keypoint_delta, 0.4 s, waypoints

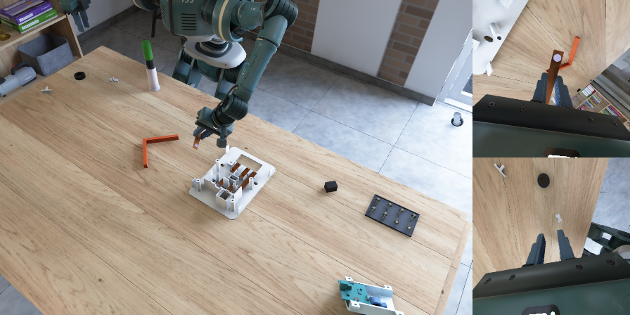R -595 760 1361, 1 100 0, 34 0 94, 24. L -119 878 885, -56 78 26, -81 -58 0, 15. Base. Camera 1027, 0 75 66, 100 0 0

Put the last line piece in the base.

R499500500501500501501500501 L536538442559538507532514488 B500500500
